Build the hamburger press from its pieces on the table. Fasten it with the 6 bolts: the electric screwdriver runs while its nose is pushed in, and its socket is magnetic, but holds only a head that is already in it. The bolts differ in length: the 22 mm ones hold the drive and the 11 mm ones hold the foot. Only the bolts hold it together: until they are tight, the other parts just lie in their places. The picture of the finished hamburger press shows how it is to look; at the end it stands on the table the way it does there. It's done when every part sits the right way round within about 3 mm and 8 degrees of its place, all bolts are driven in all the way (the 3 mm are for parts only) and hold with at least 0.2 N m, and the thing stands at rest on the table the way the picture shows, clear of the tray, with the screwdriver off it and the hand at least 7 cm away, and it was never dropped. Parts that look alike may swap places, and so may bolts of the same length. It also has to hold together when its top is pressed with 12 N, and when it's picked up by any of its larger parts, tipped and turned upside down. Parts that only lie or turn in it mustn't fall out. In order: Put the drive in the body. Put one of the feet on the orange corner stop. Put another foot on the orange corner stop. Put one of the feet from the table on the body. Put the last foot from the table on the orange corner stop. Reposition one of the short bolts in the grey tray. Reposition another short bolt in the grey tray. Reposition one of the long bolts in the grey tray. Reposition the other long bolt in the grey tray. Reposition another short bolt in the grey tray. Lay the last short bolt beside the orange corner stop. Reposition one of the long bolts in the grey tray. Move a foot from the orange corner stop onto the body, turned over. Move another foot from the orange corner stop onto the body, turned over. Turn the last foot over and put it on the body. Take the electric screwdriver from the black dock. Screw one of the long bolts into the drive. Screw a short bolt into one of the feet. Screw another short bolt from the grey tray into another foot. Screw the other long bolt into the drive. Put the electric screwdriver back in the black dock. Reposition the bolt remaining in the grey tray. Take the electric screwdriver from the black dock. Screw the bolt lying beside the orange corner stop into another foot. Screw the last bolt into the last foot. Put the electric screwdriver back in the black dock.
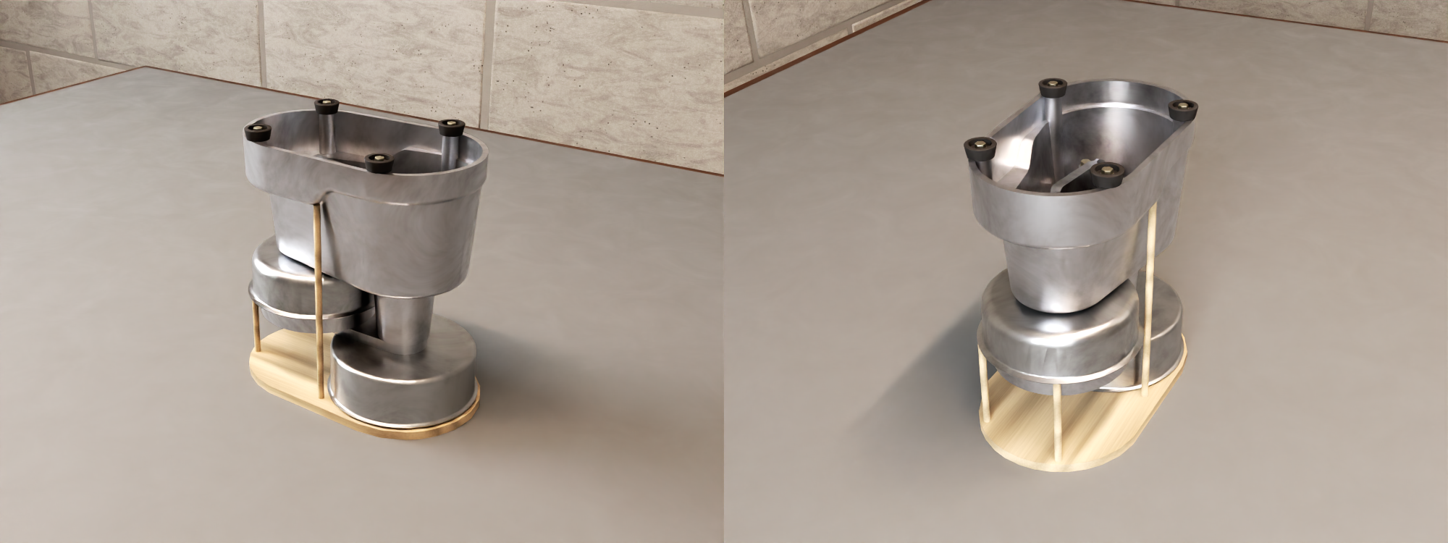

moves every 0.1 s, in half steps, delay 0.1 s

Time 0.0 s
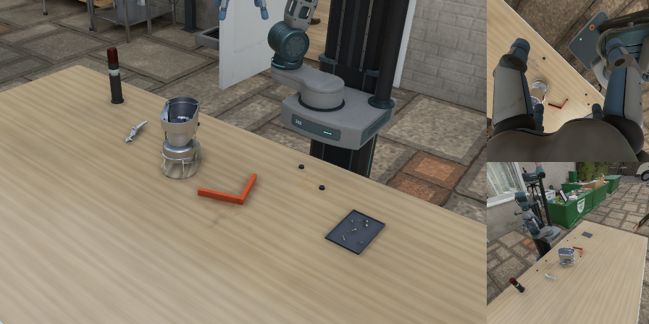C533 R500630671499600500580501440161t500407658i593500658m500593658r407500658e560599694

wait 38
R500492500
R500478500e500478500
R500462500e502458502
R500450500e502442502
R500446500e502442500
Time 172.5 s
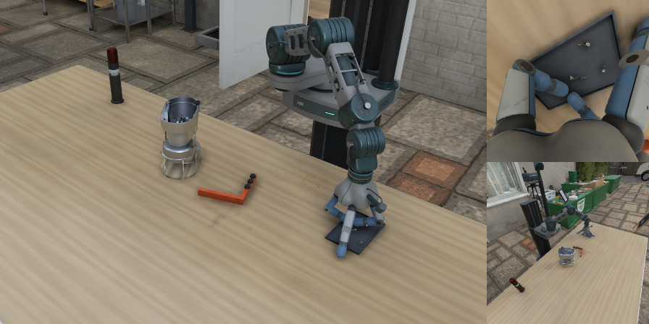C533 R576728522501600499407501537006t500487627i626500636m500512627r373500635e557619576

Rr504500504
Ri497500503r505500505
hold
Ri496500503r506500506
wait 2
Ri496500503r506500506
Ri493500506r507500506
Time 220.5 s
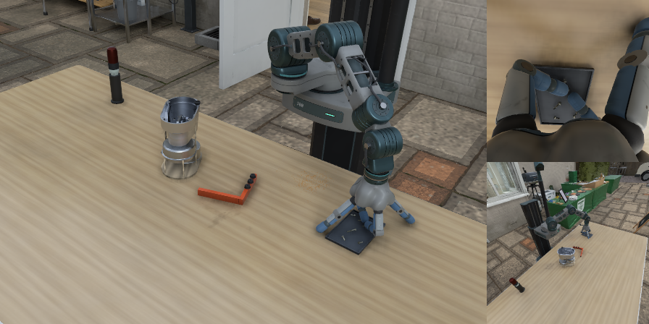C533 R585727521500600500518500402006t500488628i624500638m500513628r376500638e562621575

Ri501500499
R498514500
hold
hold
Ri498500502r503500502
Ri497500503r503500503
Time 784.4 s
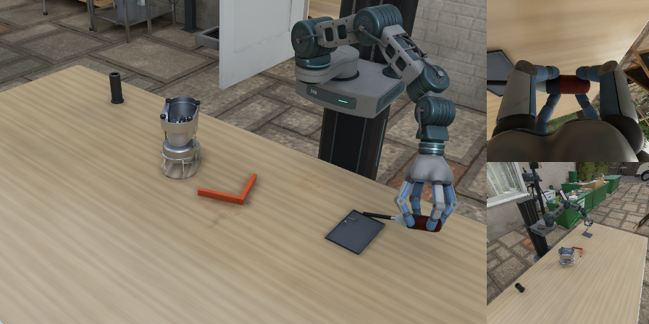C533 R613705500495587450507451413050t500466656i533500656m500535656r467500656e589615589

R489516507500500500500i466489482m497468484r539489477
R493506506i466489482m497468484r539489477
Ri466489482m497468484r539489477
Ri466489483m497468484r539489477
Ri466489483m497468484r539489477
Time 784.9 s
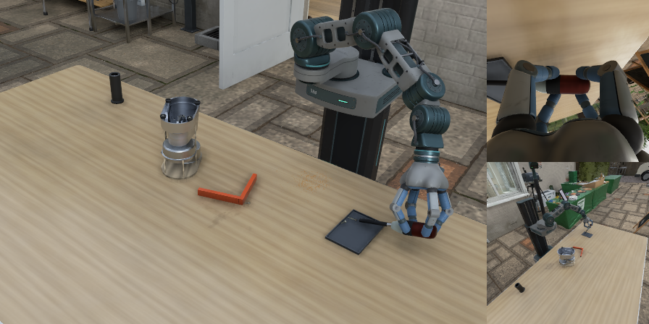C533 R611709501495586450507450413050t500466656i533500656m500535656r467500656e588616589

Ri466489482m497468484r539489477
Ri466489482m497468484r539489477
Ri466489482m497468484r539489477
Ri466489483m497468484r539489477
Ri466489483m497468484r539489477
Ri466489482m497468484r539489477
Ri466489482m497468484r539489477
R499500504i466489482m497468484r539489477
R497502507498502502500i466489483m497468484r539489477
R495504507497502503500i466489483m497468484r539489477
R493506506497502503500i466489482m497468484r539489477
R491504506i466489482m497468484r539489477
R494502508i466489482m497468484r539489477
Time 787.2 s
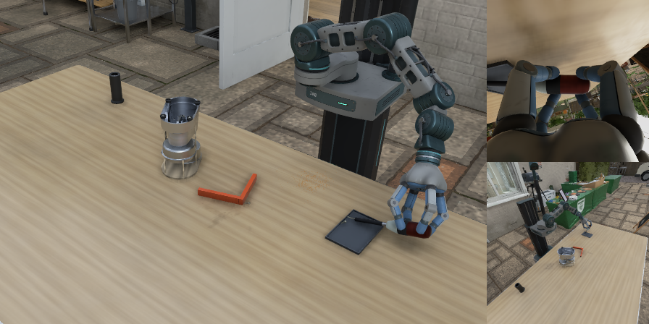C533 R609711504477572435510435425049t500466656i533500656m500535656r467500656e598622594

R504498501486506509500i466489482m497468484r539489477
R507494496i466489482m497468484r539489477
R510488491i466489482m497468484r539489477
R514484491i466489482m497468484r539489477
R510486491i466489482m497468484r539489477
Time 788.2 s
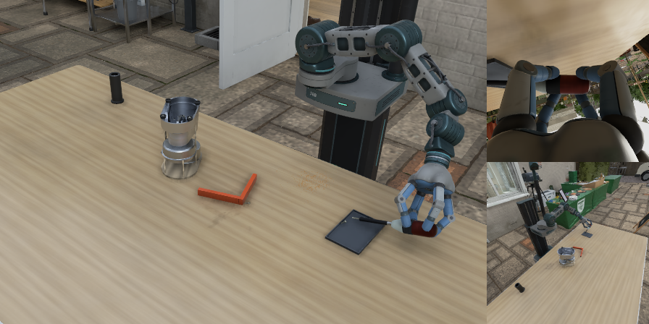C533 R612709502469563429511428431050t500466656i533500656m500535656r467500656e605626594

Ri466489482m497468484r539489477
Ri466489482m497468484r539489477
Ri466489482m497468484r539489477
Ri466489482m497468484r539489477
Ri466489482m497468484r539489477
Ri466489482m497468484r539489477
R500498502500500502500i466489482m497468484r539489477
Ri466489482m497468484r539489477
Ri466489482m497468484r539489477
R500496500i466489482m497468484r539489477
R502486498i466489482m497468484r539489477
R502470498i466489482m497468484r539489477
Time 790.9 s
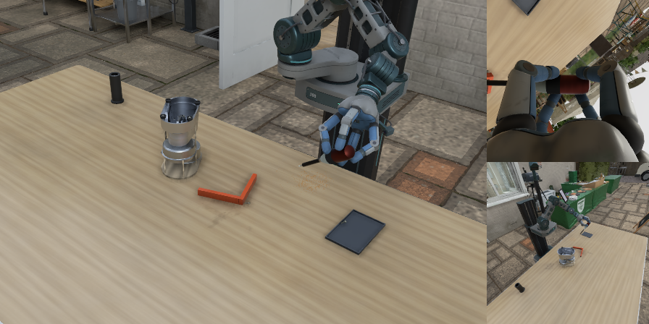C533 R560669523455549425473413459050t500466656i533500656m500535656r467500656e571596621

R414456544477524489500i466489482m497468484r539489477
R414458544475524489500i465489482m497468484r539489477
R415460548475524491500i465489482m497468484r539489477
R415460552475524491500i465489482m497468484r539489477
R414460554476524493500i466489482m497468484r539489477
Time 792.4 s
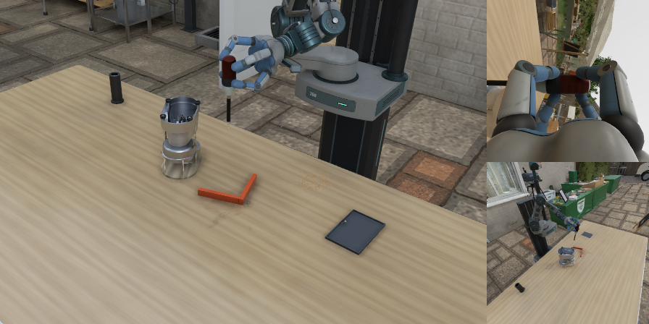C533 R493636565422512439455421542050t500466656i533500656m500535656r467500656e550586651

R422470563484512502500i465489482m497468484r539489477
R423470567486510501500i465489482m497468484r539489477
R426472570488508501500i465489482m497468484r539489477
R426474572490506502500i465489482m497468484r539489477
R430488571496504501500i465489482m497468484r539489477
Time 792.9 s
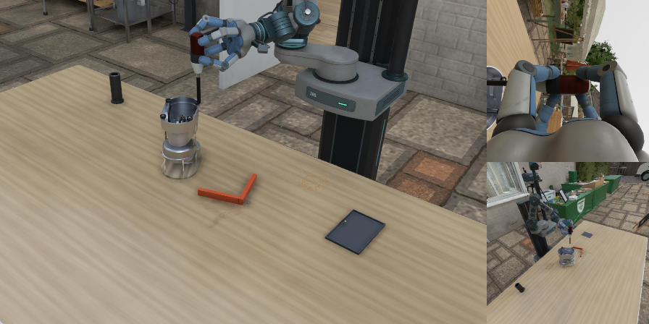C533 R472629583416503445460427556050t500466656i533500656m500535656r467500656e544584662

R437502568i465489482m497468484r539489477
R459522544i465489482m497468484r539489477
R482540519i465489482m497468484r539489477
R498550500i465489482m497468484r539489477
R500548500i465489482m497468484r539489477
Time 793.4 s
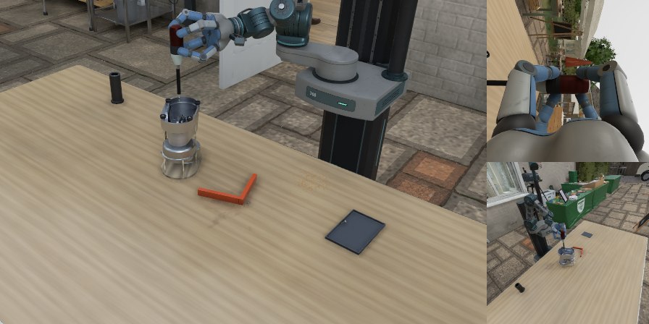C533 R459632596416502446462428558050t500466656i533500656m500535656r467500656e540583668

R498538502i465489482m497468484r539489477
R500528500i465489482m497468484r539489477
R502514498i465489482m497468484r539489477
Ri465489482m497468484r539489477
Ri465489482m497468484r539489477
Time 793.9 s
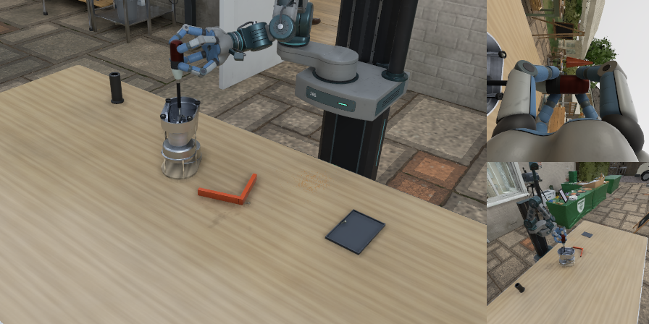C533 R459641596416502446462428558050t500466656i533500656m500535656r467500656e538588660

Ri465489482m497468484r539489477
Ri465489482m497468484r539489477
Ri465489482m497468484r539489477
Ri465489482m497468484r539489477
Ri465489482m497468484r539489477
Ri465489482m497468484r539489477
Ri465489482m497468484r539489477
Ri465489482m497468484r539489477
Ri465489482m497468484r539489477
Ri465489482m497468484r539489477
Ri465489482m497468484r539489477
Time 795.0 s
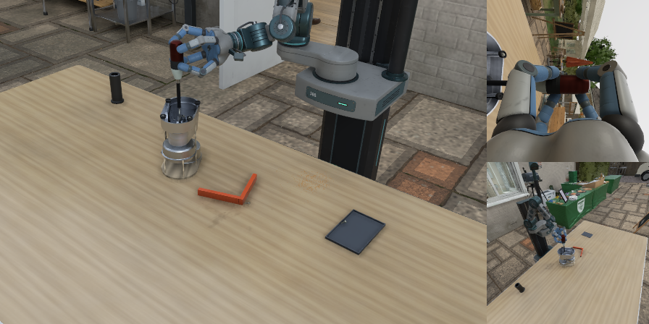C533 R459641596416502447462428558050t500466656i533500656m500535656r467500656e538588660

R500500500i465489482m497468484r539489477
R498504500i465489482m497468484r539489477
R498506498i465489482m497468484r539489477
R498504498i465489482m497468484r539489477
Ri465489482m497468484r539489477
Ri465489482m497468484r539489477
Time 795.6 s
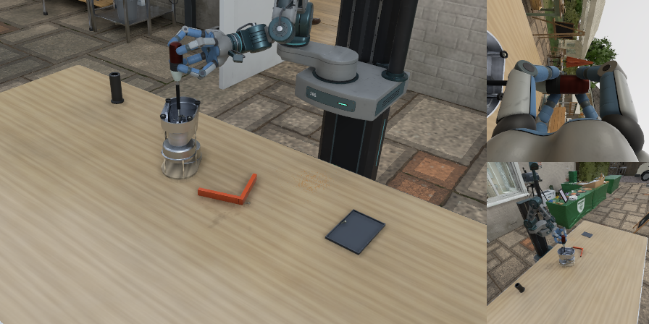C533 R458642596416502447462428558050t500466656i533500656m500535656r467500656e538589659

Ri465489482m497468484r539489477
Ri465489482m497468484r539489477
Ri465489482m497468484r539489477
Ri465489482m497468484r539489477
Ri465489482m497468484r539489477
Ri465489482m497468484r539489477
Ri465489482m497468484r539489477
Ri465489482m497468484r539489477
Ri465489482m497468484r539489477
Ri465489482m497468484r539489477
Ri465489482m497468484r539489477
Ri465489482m497468484r539489477
Ri465489482m497468484r539489477
Ri465489482m497468484r539489477
R504500499i465489482m497468484r539489477
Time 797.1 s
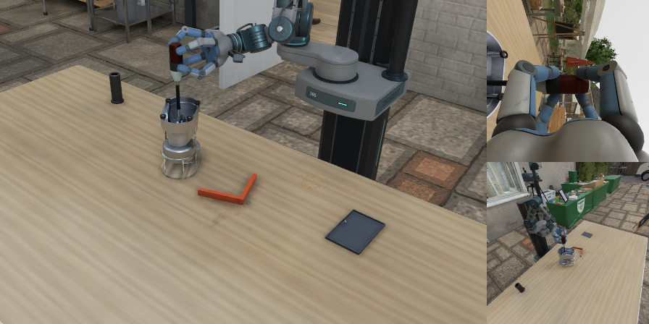C533 R458642596416502447462428558050t500466656i533500656m500535656r467500656e538589659

R504500501i465489482m497468484r539489477
R498498502i465489482m497468484r539489477
R495498503i465489482m497468484r539489477
R495498497i465489482m497468484r539489477
R499500494i465489482m497468484r539489477
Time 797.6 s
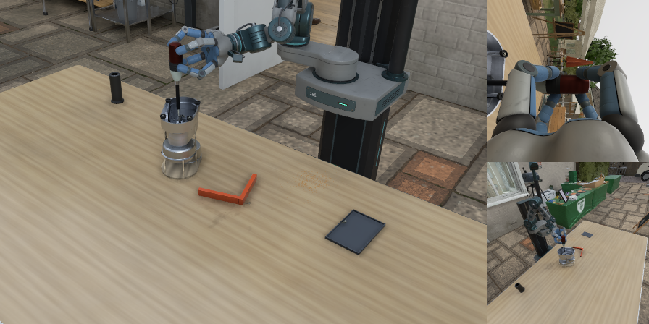C533 R458642596415502447462428558050t500466656i533500656m500535656r467500656e538589659

R503500493i465489482m497468484r539489477
R504498499i465489482m497468484r539489477
R505498503i465489482m497468484r539489477
R503498505i465489482m497468484r539489477
R499498504i465489482m497468484r539489477
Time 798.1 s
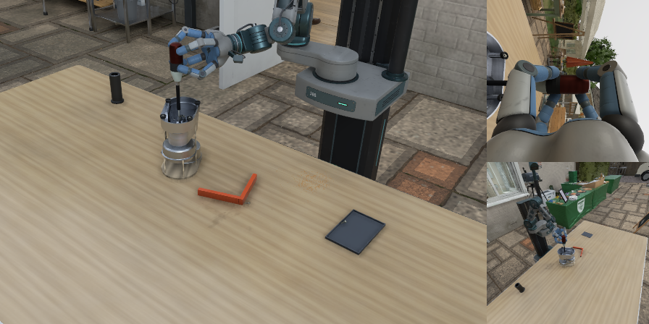C533 R459642596416502447461428558050t500466656i533500656m500535656r467500656e538589658

R497498503i465489482m497468484r539489477
R496500499i465489482m497468484r539489477
R497500497i465489482m497468484r539489477
R501498496i465489482m497468484r539489477
R506498499i465489482m497468484r539489477
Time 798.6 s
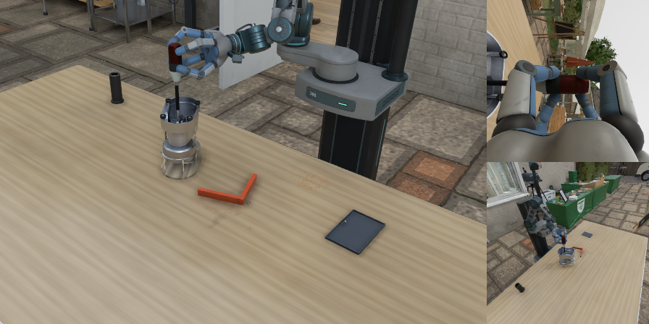C533 R458642595415502447462428558050t500466656i533500656m500535656r467500656e537589658

R506498501i465489482m497468484r539489477
R503500503i465489482m497468484r539489477
R497500505i465489482m497468484r539489477
R495500503i465489482m497469484r539489477
R496498499i465489482m497468484r539489477
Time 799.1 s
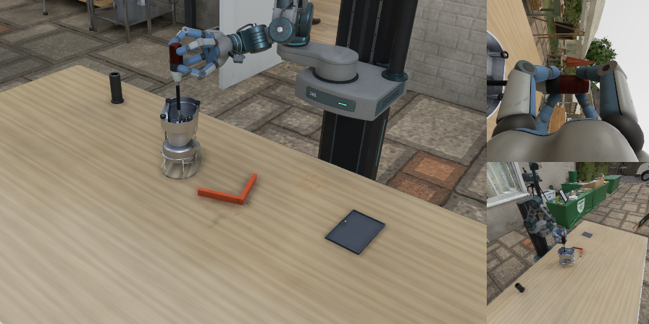C533 R458642596415502447462428558050t500466656i533500656m500535656r467500656e538589658

R499498496i465489482m497468484r539489477
R502500498i465489482m497468484r539489477
R502502500i465489482m497469484r539489477
R502502502i465489482m497469484r539489477
R502504502i465489482m497468484r539489477
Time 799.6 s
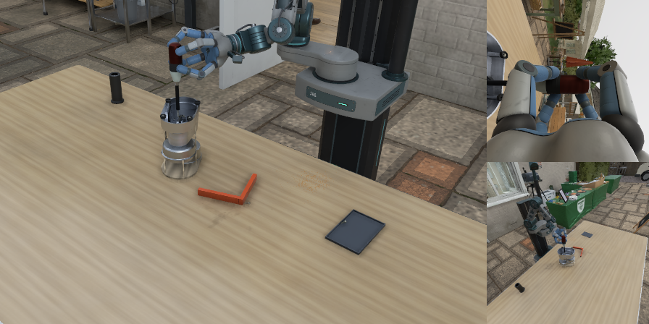C533 R458642596415502447462428558050t500466656i533500656m500535656r467500656e537589658

Ri465489481m497468484r539489477
R500498500500500500500i465489481m497469484r539489477
Ri465489482m497469484r539489477
Ri465489482m497469484r539489477
Ri465489481m497469484r539489477
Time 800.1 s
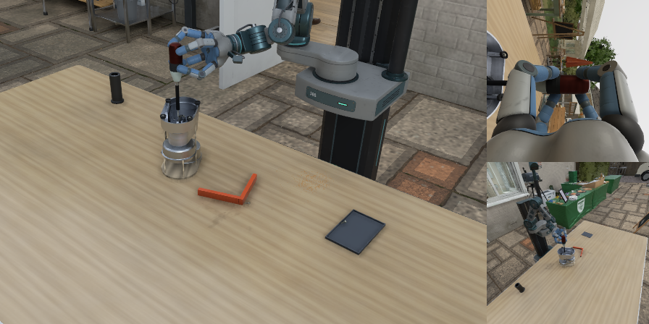C533 R458642596416502447462428558050t500466656i533500656m500535656r467500656e538589658

Ri465489481m497469484r539489477
Ri465489481m497469484r539489477
Ri465489481m497469484r539489477
Ri465489481m497469484r539489477
R500498500i465489481m497469484r539489477
Ri465489481m497469484r539489477
Ri465489481m497469484r539489477
Ri465489481m497469484r539489477
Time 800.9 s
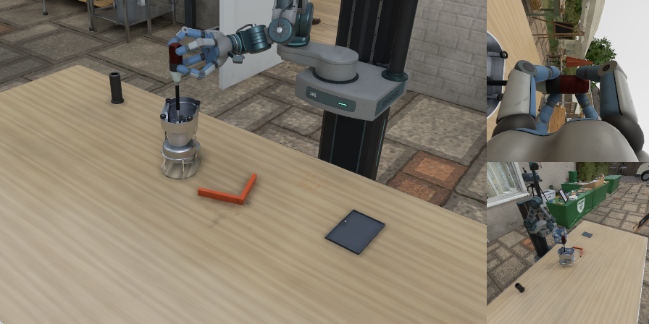C533 R458642596416502447462428558050t500466656i533500656m500535656r467500656e538589658

R500498500i465489481m497469484r539489477
Ri465489481m497469484r539489477
Ri465489481m497469484r539489477
Ri465489481m497469484r539489477
Ri465489481m497469484r539489477
Ri465489481m497469484r539489477
Ri465489481m497469484r539489477
Ri465489481m497469484r539489477
Ri465489481m497469484r539489477
Ri465489481m497469484r539489477
Ri465489481m497469484r539489477
Ri465489481m497469484r539489477
R500496502i465489481m497469484r539489477
Ri465489481m497469484r539489477
R500496502i465489481m497469484r539489477
Ri465489481m497469484r539489477
Ri465489481m497469484r539489477
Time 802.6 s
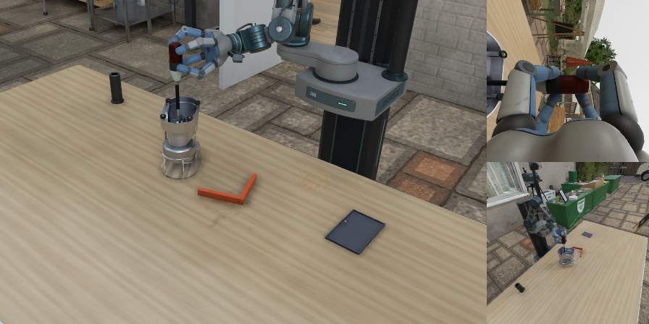C533 R458642596416502447462428558050t500466656i533500656m500535656r467500656e538589658

Ri465489481m497469484r539489477
Ri465489481m497469484r539489477
Ri465489481m497469484r539489477
Ri465489481m497469484r539489477
Ri465489481m497469484r539489477
Ri465489481m497469484r539489477
Ri465489481m497469484r539489477
Ri465489481m497469484r539489477
Ri465489481m497469484r539489477
Ri465489481m497469484r539489477
Ri465489481m497469484r539489477
Ri465489481m497469484r539489477
Ri465489481m497469484r539489477
Ri465489481m497469484r539489477
Ri465489481m497469484r539489477
R502498500i465489481m497469484r539489477
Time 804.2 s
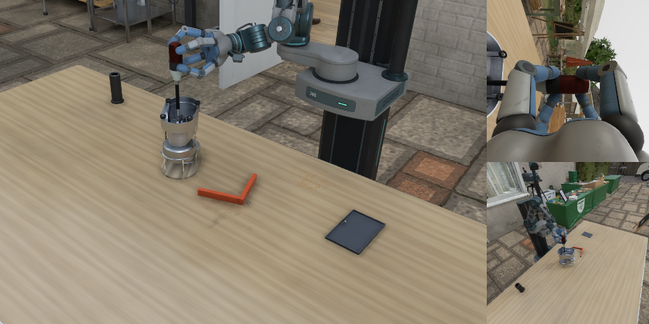C533 R458642596416502447462428558050t500466656i533500656m500535656r467500656e538589659

R504498499i465489481m497469484r539489477
Ri465489481m497469484r539489477
Ri465489481m497469484r539489477
Ri465489481m497469484r539489477
Ri465489481m497469484r539489477
Ri465489481m497469484r539489477
Ri465489481m497469484r539489477
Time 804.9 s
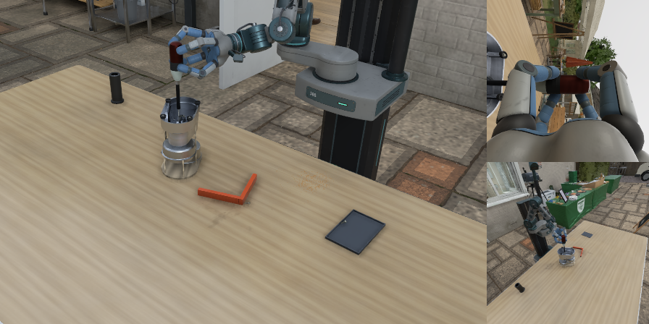C533 R459642596416502447462428558050t500466656i533500656m500535656r467500656e538589659

Ri465489481m497469484r539489477
Ri465489481m497469484r539489477
Ri465489481m497469484r539489477
Ri465489481m497469484r539489477
Ri465489481m497469484r539489477
Ri465489481m497469484r539489477
Ri465489481m497469484r539489477
Ri465489481m497469484r539489477
Ri465489481m497469484r539489477
Ri465489481m497469484r539489477
Ri465489481m497469484r539489477
Ri465489481m497469484r539489477
R500500502i465489481m497469484r539489477
Ri465489481m497469484r539489477
Ri465489481m497469484r539489477
Ri465489481m497469484r539489477
Ri465489481m497469484r539489477
Ri465489481m497469484r539489477
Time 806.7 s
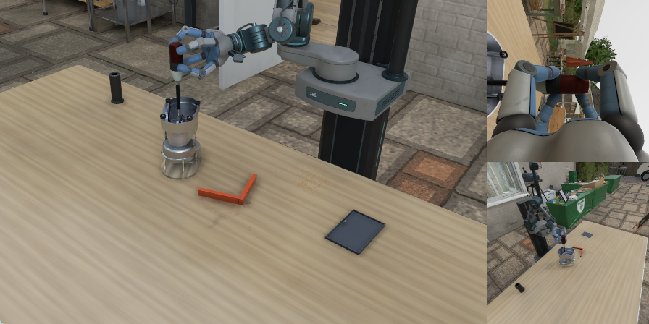C533 R459642596416502447462428558050t500466656i533500656m500535656r467500656e538589658

Ri465489481m497469484r539489477
Ri465489481m497469484r539489477
Ri465489481m497469484r539489477
Ri465489481m497469484r539489477
Ri465489481m497469484r539489477
Ri465489481m497469484r539489477
Ri465489481m497469484r539489477
Ri465489481m497469484r539489477
Ri465489481m497469484r539489477
Ri465489481m497469484r539489477
Ri465489481m497469484r539489477
R498500502i465489481m497469484r539489477
R497502503i465489481m497469484r539489477
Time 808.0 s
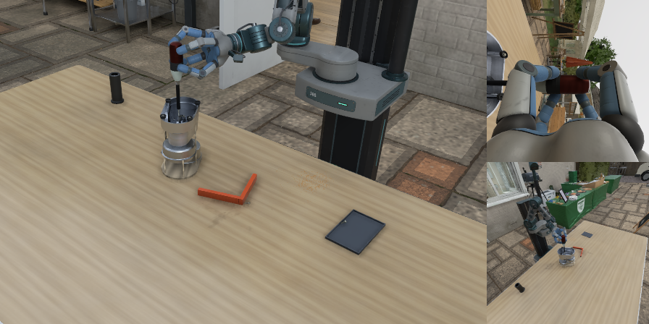C533 R459642596416502447462428558050t500466656i533500656m500535656r467500656e538589658

R498502500i465489481m497469484r539489477
R501500496i465489481m497469484r539489477
Ri465489481m497469484r539489477
R506498499i465489481m497469484r539489477
R505498503i465489481m497469484r539489477
